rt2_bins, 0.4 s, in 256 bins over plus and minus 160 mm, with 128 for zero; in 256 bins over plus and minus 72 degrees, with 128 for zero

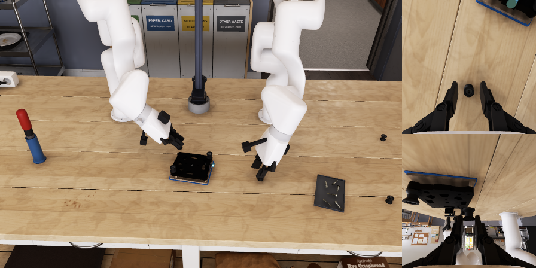R 351 -65 97, 0 71 -71, -100 0 0, 21. L 449 235 60, 9 -33 -94, -97 -26 0, 40. Camera 1351 71 936, -78 -4 -63, -4 100 -1

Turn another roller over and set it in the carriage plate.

0 128 128 120 128 128 128 226 128 128 127 128 128 128 141
